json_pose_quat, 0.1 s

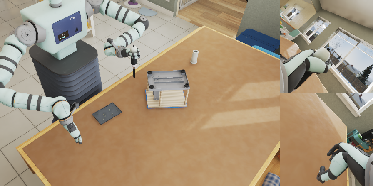R 483 -337 841, -13 5 -99, 96 -26 -14, 24, tips 13 14 91, 13 64 91, 5 36 62. L 541 48 1146, 81 -57 13, -56 -82 -12, 0, tips 30 -52 88, 16 -29 65, 5 -27 63. Base. Camera 1162 -674 1892, -44 54 -72, 77 64 1
{"right": {"position": [0.483, -0.337, 0.841], "rotation": [0.060, -0.794, -0.604, 0.034], "gripper": 0.024, "thumb": [0.013, 0.014, 0.091], "index": [0.013, 0.064, 0.091], "middle": [0.005, 0.036, 0.062]}, "left": {"position": [0.541, 0.048, 1.146], "rotation": [0.184, 0.616, -0.238, 0.728], "gripper": 0.000, "thumb": [0.030, -0.052, 0.088], "index": [0.016, -0.029, 0.065], "middle": [0.005, -0.027, 0.063]}, "base": [0.000, 0.000, 0.000]}

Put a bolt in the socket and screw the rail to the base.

{"right": {"position": [0.480, -0.192, 0.825], "rotation": [0.030, -0.618, -0.786, 0.013], "thumb": [0.013, 0.013, 0.091]}, "left": {"position": [0.542, 0.049, 1.146], "rotation": [0.184, 0.617, -0.239, 0.727], "thumb": [0.028, -0.063, 0.080], "index": [0.017, -0.038, 0.041], "middle": [0.006, -0.038, 0.044]}}
